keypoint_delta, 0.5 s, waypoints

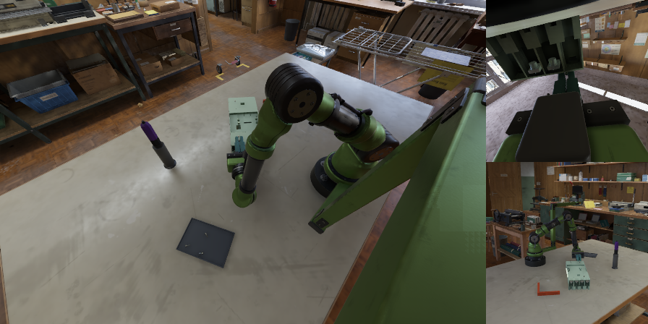R -14 448 415, -9 -1 100, -100 -1 -9, 6. Camera 536, 0 81 58, 100 0 0

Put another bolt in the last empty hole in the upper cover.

R500507499495498500507498501
